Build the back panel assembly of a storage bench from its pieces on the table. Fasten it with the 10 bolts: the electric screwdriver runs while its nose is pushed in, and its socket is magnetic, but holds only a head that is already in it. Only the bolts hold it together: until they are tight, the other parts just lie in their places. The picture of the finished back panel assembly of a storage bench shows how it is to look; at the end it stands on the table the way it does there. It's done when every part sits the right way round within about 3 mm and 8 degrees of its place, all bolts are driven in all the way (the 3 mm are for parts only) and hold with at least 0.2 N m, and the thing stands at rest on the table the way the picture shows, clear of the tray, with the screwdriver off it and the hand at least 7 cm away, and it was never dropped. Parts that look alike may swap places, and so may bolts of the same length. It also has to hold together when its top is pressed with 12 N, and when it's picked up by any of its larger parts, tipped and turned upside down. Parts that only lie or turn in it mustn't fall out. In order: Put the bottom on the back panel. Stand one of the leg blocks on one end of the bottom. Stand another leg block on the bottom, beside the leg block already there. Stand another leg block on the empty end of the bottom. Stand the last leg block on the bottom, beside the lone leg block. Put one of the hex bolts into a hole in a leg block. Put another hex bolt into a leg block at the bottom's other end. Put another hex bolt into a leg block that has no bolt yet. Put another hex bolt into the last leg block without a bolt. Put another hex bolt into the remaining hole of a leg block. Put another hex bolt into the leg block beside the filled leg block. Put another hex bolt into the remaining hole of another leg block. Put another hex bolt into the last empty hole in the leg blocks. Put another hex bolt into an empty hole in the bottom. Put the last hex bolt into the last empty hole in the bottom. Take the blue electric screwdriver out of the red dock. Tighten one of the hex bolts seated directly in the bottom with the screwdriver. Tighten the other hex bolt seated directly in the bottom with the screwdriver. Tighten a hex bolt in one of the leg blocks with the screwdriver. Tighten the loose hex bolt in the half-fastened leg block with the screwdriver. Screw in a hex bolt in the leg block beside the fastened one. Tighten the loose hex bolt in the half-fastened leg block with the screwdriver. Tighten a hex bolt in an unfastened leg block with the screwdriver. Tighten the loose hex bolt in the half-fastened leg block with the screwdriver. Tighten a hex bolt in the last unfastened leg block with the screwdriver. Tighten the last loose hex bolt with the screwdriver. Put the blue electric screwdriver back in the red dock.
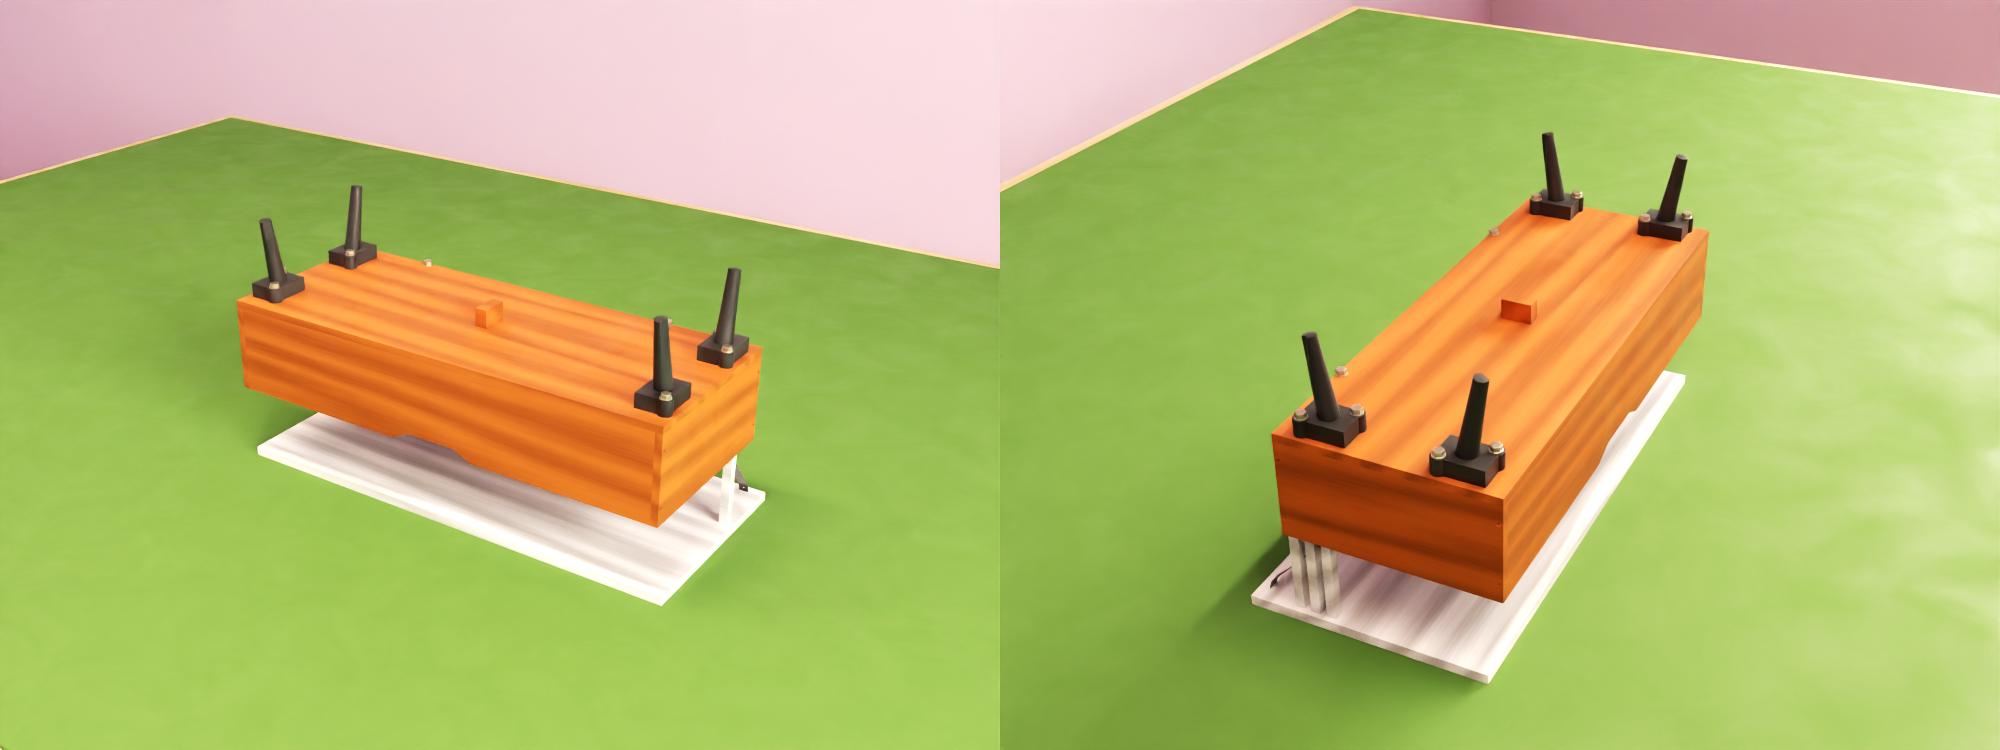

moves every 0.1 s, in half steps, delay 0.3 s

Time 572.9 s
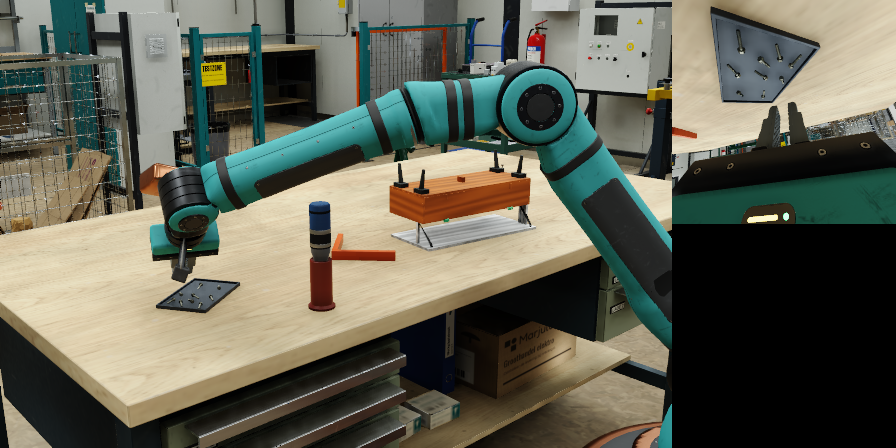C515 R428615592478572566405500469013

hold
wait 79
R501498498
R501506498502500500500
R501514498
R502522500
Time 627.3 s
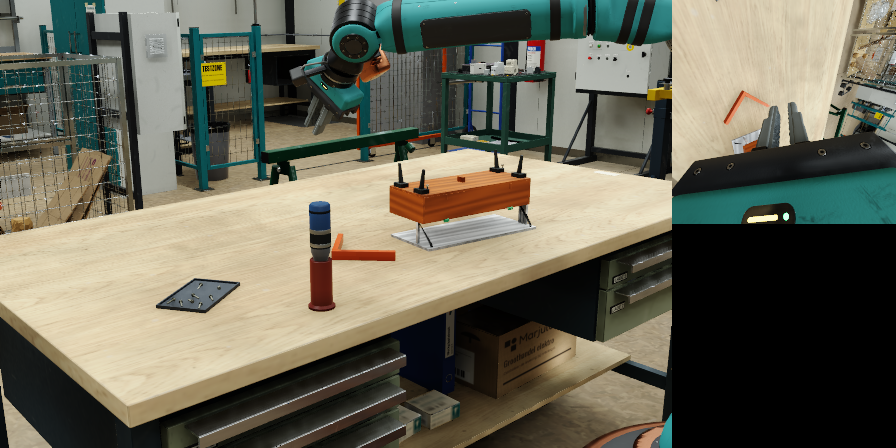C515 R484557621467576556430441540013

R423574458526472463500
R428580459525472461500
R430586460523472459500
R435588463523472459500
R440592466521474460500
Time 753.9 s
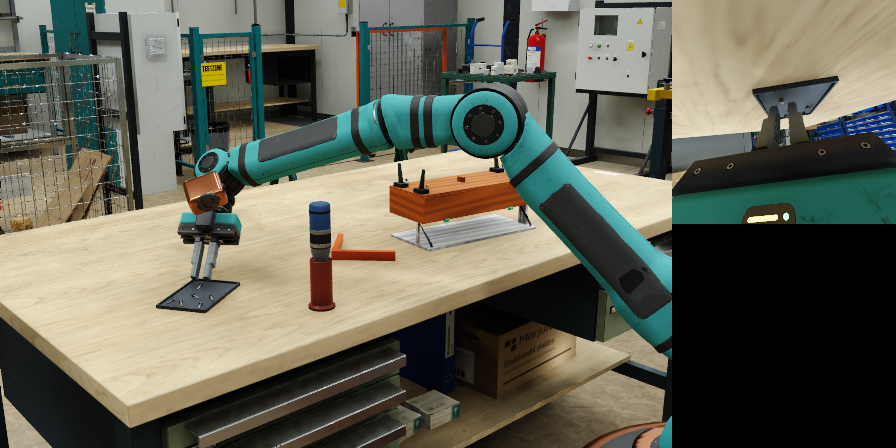C515 R435622601489571430599501486013

R502500500
hold
hold
R502498500500502500487
hold
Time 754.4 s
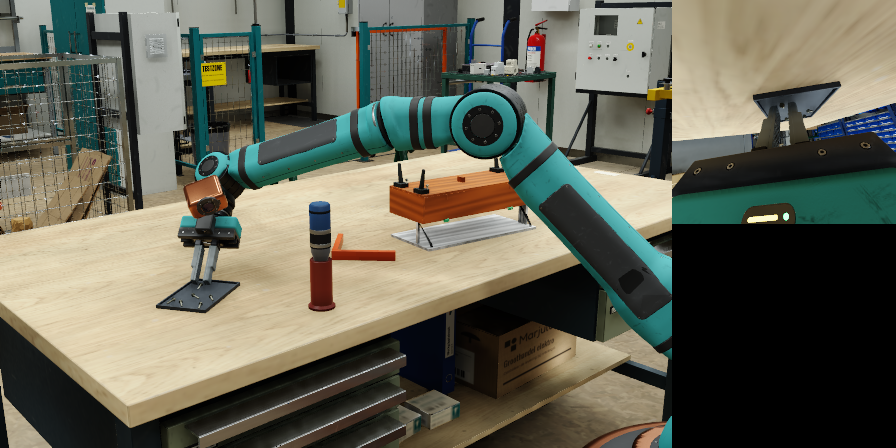C515 R435623601489571430599501486013

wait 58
R502496500
R502490500
R502480501
R507468513
R518462529
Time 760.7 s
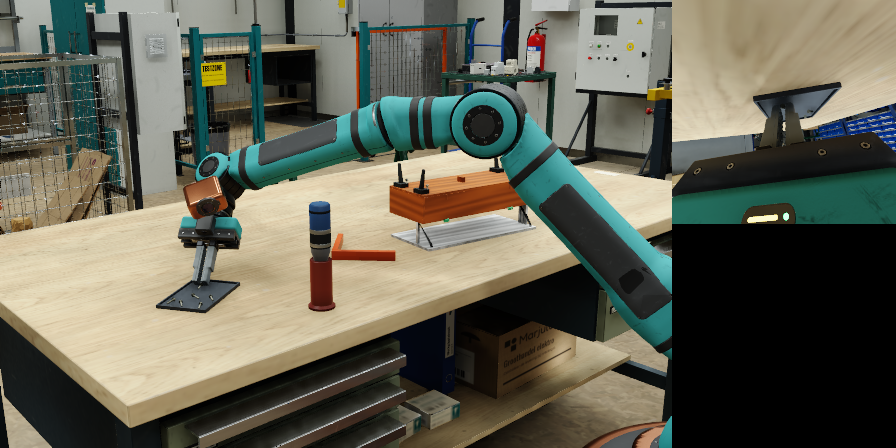C515 R434623601489571430599501485006

R532462554
R546464577
R557468595501502498500
R565470603505504495500
R570476606508506490500
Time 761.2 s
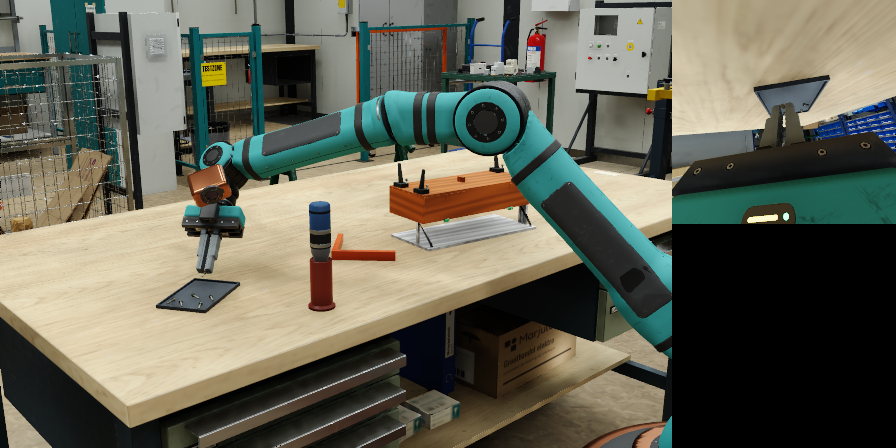C515 R439616609488571430599501485006

R574478605509508485500
R576478605510512481500
R580476604512514481500
R582478603513516478500
R586480602514516476500
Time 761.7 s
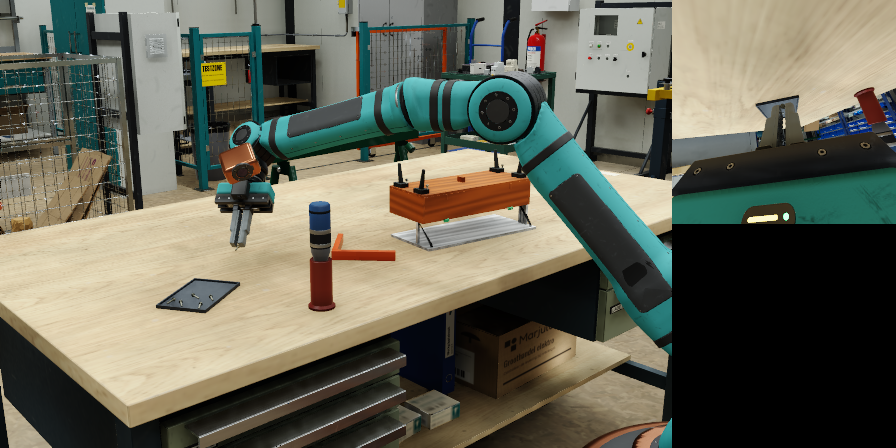C515 R452612631490574434598495480006

R587482600516518475500
R588480595516520475500
R592478592516522473500
R593480592516522473500
R597480589517524471500
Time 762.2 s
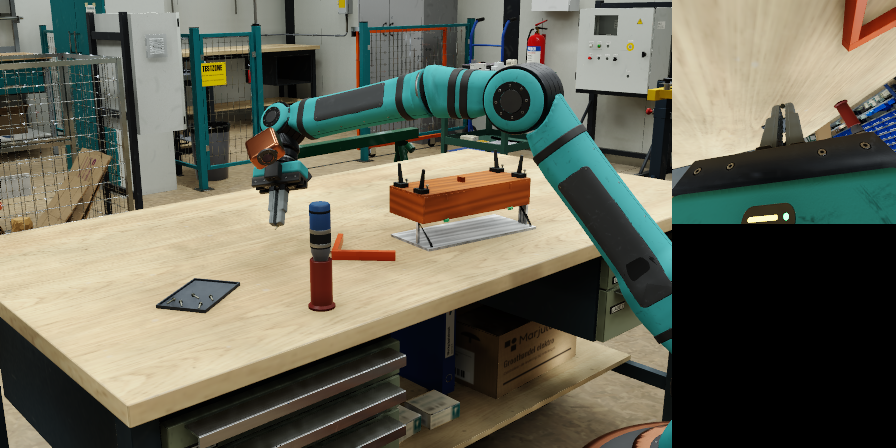C515 R471608654496582442592481466006

R601478588519524470500
R602478585519526470500
R604478585519528470500
R606478583519530470500
R607476580521530470500
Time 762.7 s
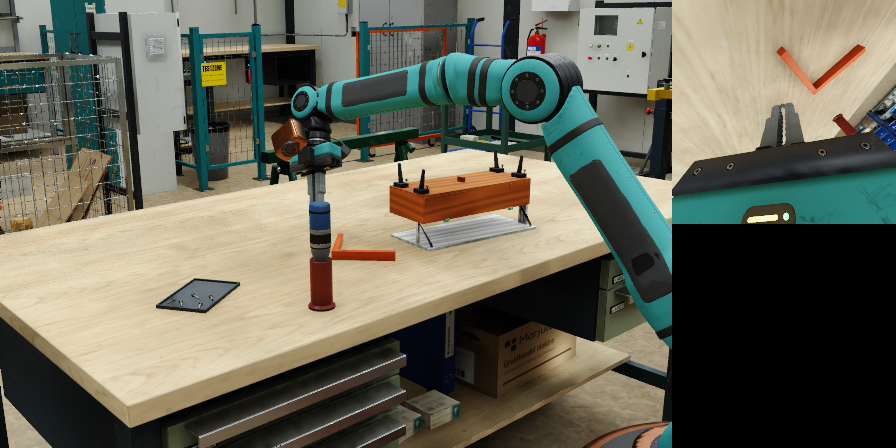C515 R492604675504588453579468447006

R610476575521530468500
R611476573521530468500
R615476570523532467500
R616474568523534467500
R619472563525534467500
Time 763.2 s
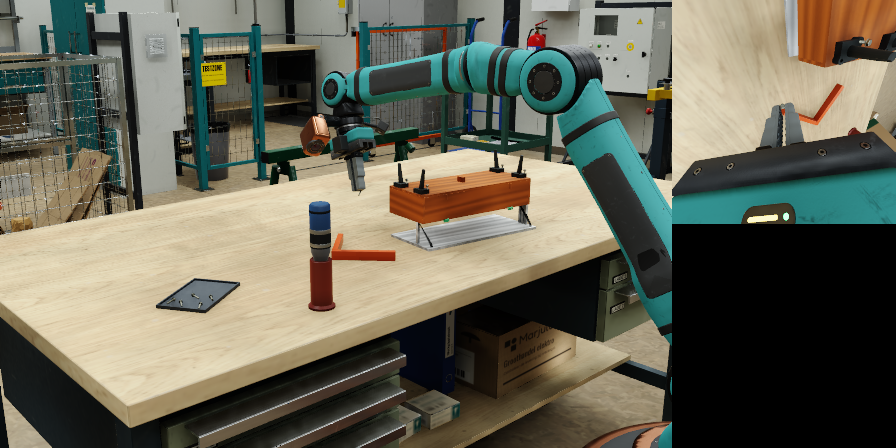C515 R516600693516592464555461426006

R620472558525536467500
R621472554524536465500
R624472551526536464500
R624472549526536464500
R625472545528538466500
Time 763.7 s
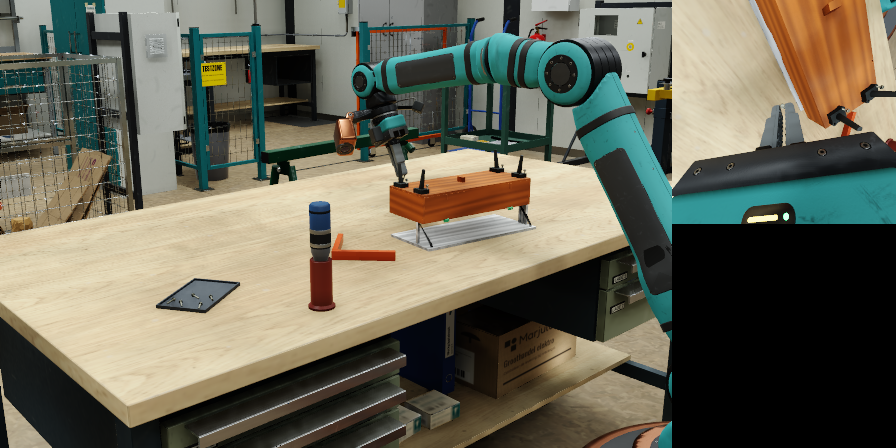C515 R542595708530591473522466409006

R623474537527538466500
R621478529527536466500
R609486522523532469500
R592494514520526474500
R568502508514518482500
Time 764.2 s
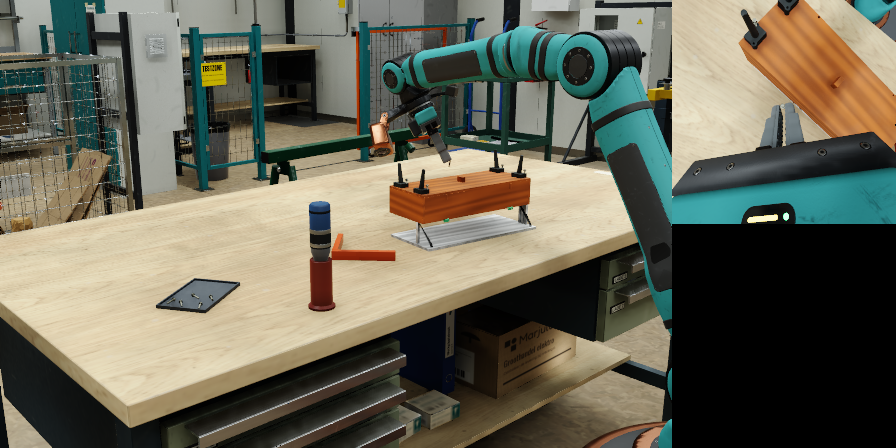C515 R570589718547586479487483402006

R546508501
R524510498505504495500
R514510497
R505506497
hold
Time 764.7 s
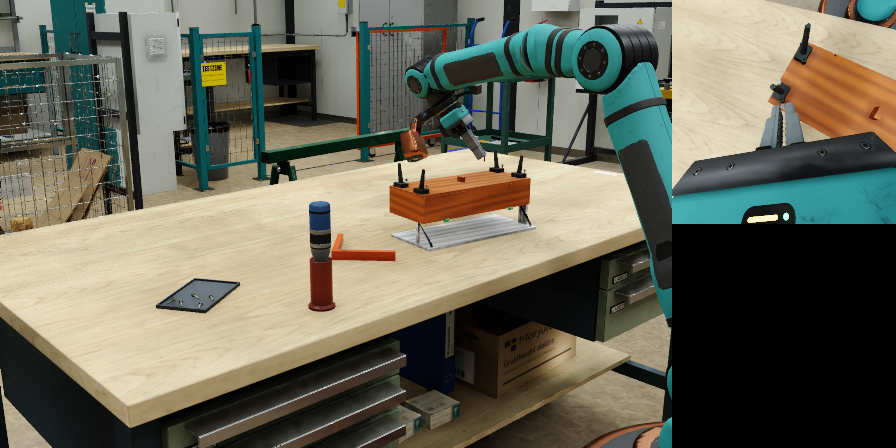C515 R588590721557580480469498405006

hold
hold
hold
hold
R501498498
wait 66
R503498497
R505498497
R509500496
R510500498
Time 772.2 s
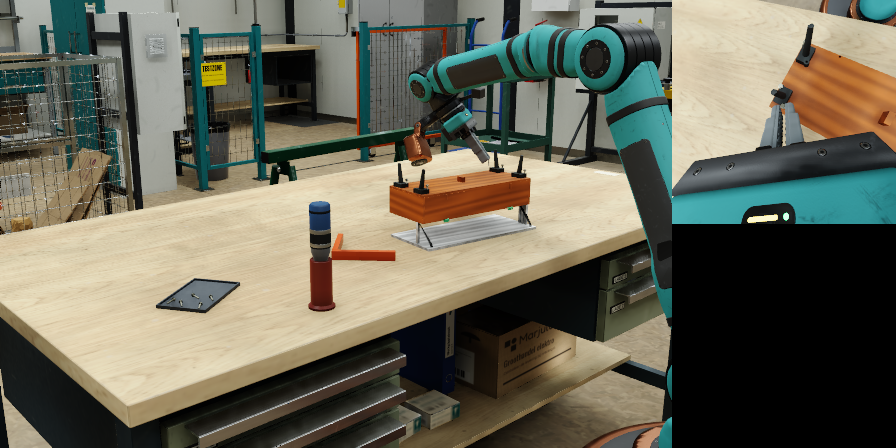C515 R589591721557580480469499405006

R507500496
R503500497
R501502498
hold
hold
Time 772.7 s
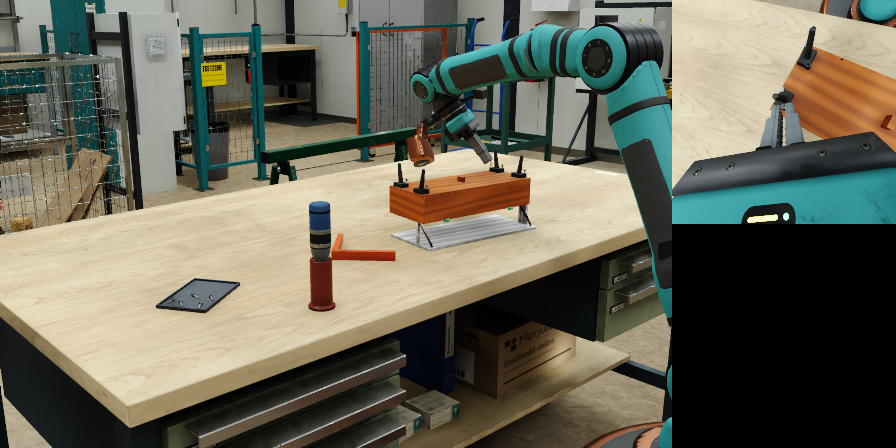C515 R590591721557580480469499405006

R501500498
hold
R500500500
hold
R500498498
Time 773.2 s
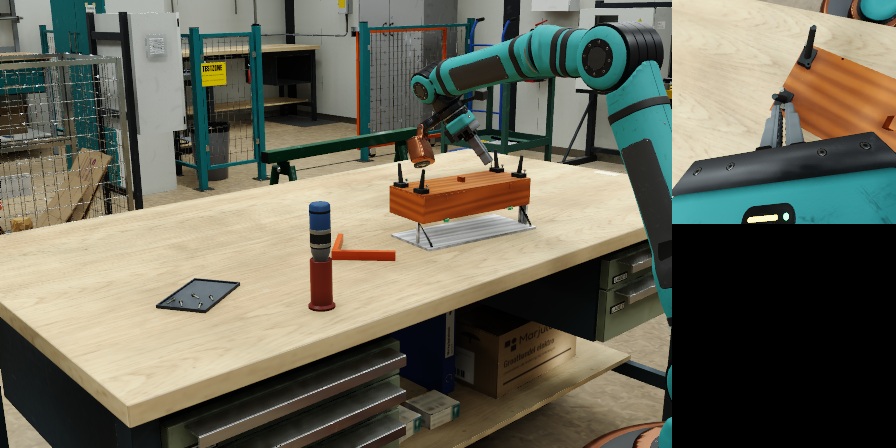C515 R590592721557580480469499405006

R501498496
hold
R501498498
R502498500
hold
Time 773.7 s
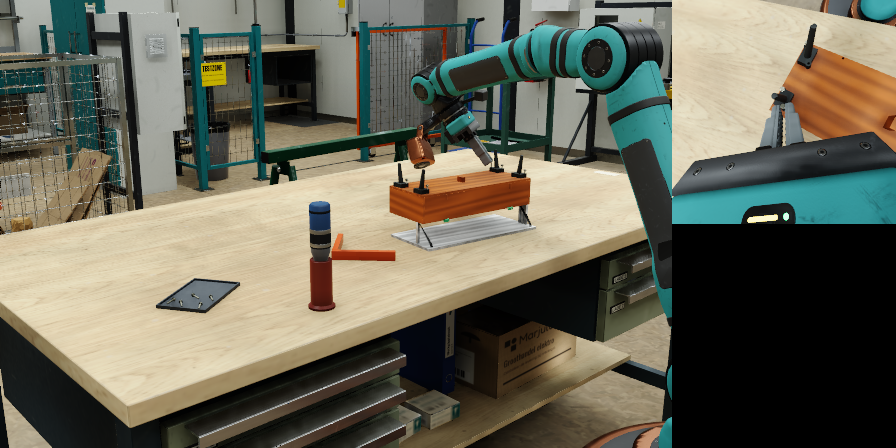C515 R590592721557580480469499405006

hold
R500498498
hold
hold
hold
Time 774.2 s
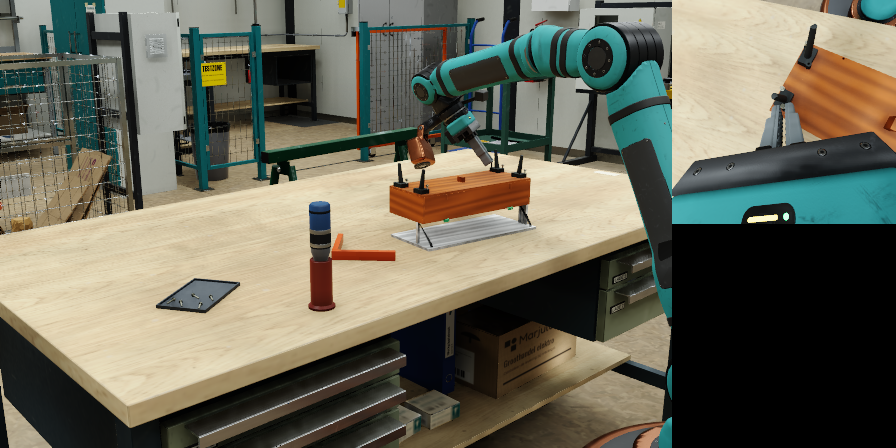C515 R591592721557580480469499405006

hold
hold
hold
hold
hold
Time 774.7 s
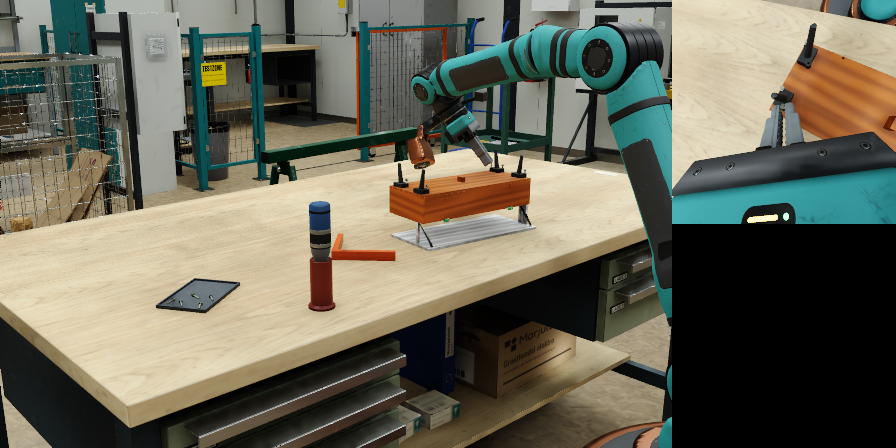C515 R590593721557580480469499405006

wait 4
R500500498
R500502498
R501506498
R501506498
R501504498
R501502498
R501502498500500500514
R501500498500500500505
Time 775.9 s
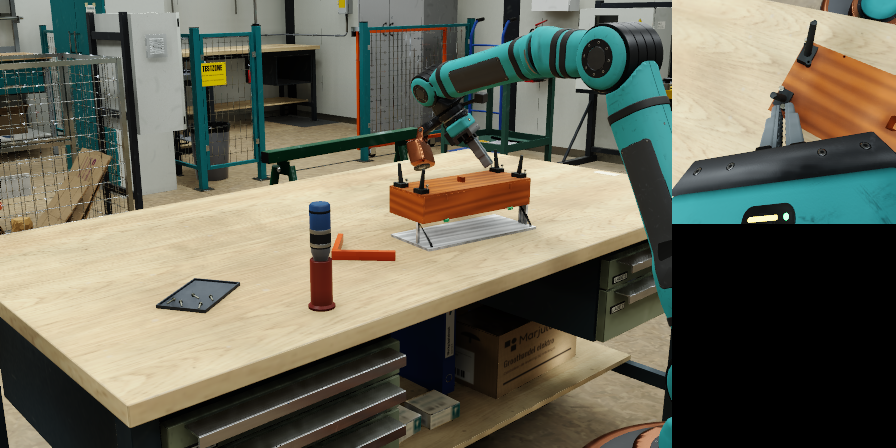C515 R590594721557580480469499405006

hold
hold
hold
hold
hold
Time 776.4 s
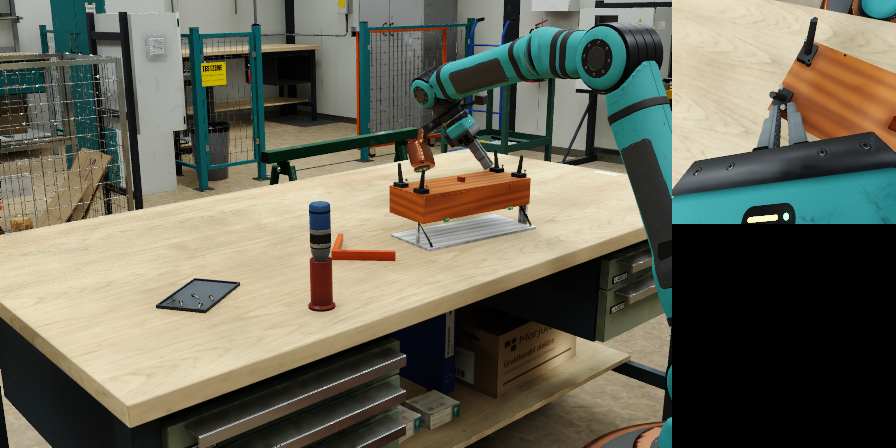C515 R590595721557580480469499405011

hold
hold
hold
hold
hold
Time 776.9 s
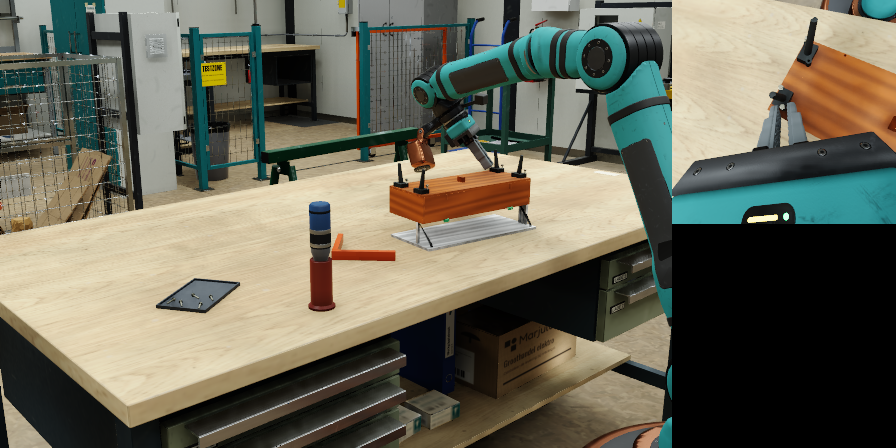C515 R590595721557580480469499405011

hold
hold
hold
hold
hold
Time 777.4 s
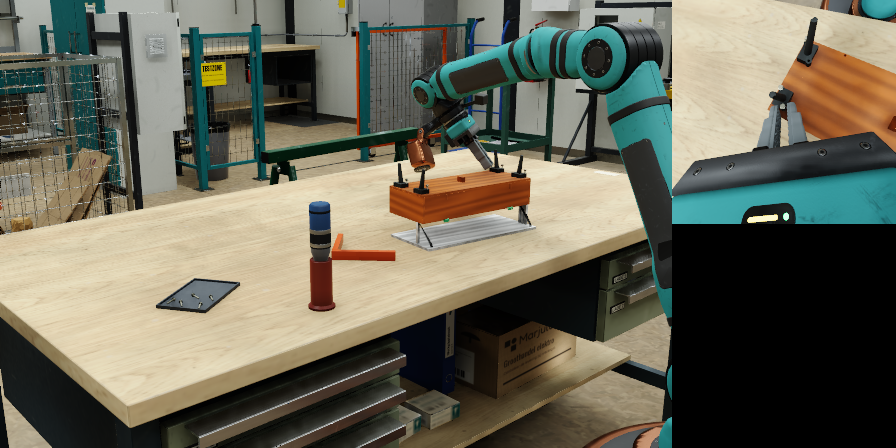C515 R590595721557580480469499405011

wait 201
R498494500
R494484501
R484474500499498502500
R470464497495494505500
R446466489488488511500
R418474477482478519500
R394486465476470527500
R381496456471464532500
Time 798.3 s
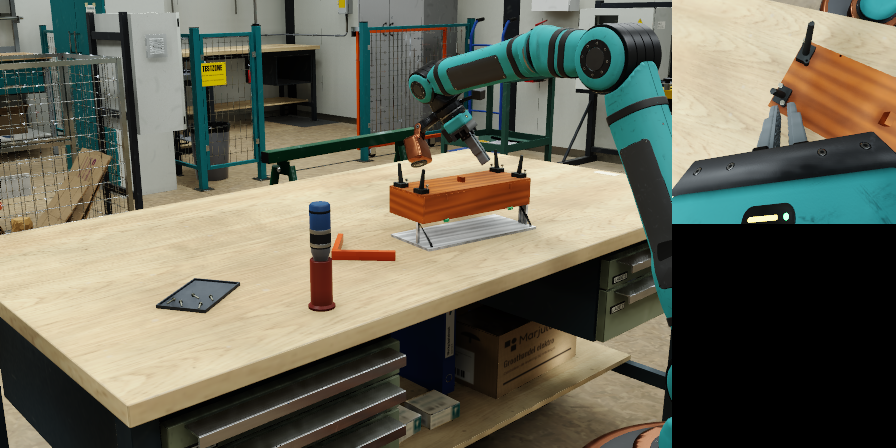C515 R587590721556581480471497404011

R380504448470464535500
R379508444470464536500
R379510440470464536500
R381510437472464534500
R384514432472464534500
